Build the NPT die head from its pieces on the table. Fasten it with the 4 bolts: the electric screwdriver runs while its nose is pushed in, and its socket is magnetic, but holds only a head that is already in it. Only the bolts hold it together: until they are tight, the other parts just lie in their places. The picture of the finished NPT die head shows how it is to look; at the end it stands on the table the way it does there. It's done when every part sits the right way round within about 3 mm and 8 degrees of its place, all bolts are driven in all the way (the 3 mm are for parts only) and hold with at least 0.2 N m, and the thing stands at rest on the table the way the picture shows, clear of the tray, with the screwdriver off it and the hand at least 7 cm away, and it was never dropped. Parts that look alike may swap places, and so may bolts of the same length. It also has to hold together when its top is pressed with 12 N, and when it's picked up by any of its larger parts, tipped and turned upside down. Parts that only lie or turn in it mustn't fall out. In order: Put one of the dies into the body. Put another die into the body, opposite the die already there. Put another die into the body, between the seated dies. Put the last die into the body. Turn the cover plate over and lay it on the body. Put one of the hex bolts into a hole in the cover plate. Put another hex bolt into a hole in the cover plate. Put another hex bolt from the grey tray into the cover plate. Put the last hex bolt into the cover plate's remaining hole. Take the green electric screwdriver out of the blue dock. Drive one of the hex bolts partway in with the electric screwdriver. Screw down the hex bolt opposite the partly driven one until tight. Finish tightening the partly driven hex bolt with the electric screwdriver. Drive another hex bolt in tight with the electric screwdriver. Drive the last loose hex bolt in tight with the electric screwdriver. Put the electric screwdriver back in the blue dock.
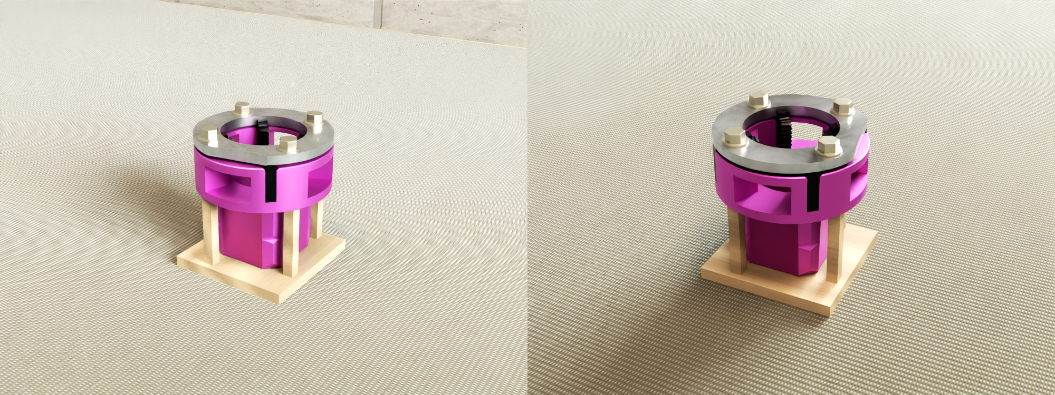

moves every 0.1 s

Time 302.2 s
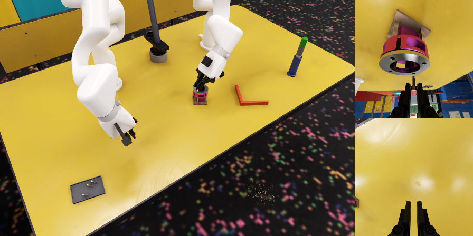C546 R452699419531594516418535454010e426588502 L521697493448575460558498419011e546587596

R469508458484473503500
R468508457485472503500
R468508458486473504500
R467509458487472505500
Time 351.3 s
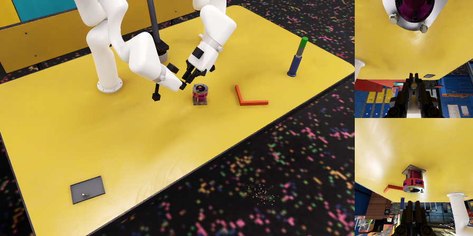C546 R503689483557571541442500581004e410583520 L508683487443571459558500419019e544586599

L498502498500500500481
hold
hold
hold
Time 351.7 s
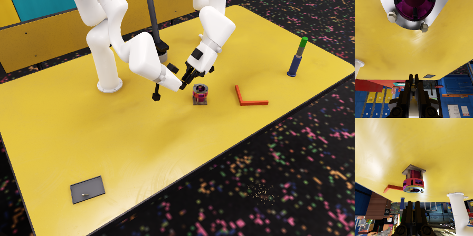C546 R503689483558571541442500581004e410583520 L507683487442571459558501419011e544586599

hold
hold
hold
hold
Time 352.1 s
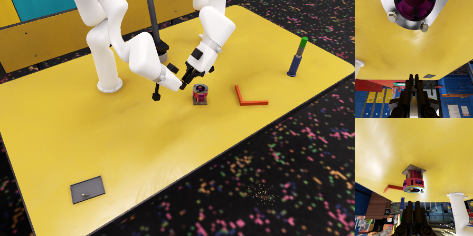C546 R503689483558571541442500581004e410583520 L507683487442571459558501419011e544586599

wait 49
R500501500500500500514
R500501500500500500505
hold
hold
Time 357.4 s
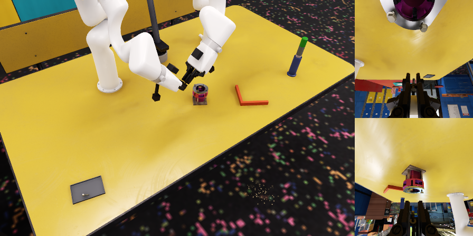C546 R503689483558571541442500581011e410583520 L508683487443571459558500419011e544586599

R500499499 L499500501
R498498497
R494496495
R486493490
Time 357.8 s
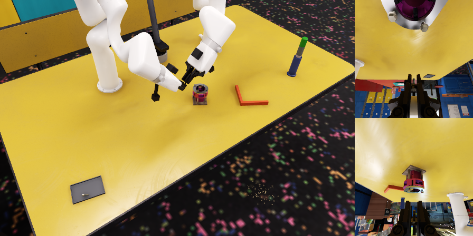C546 R502688482558571541442500581011e409583521 L507683487443571459558500419011e544586599

R478490487
R472487485e478502506 L503501501501500498500
R469486488 L509503503504500494500
R467485489 L520508507509500487500
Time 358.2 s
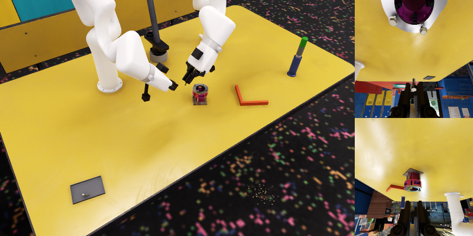C546 R491683477558571541442501582011e401584523 L509684487445574461558500419011e544586599

R469486491 L531512511514500481500
R477489492 L539517513518500475500
R488494496 L541519513519501474500
R496498499 L534522511516501478500
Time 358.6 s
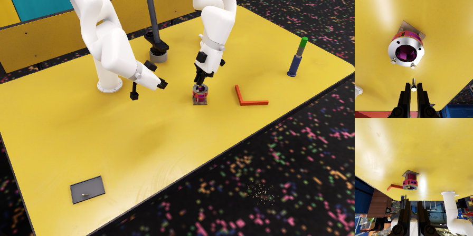C546 R482679474558571541442500581011e395585527 L523690492471594480558500419011e544586598

L525522507511500484500
R500500500 L512516503505500492500
L504510502502500496500
hold
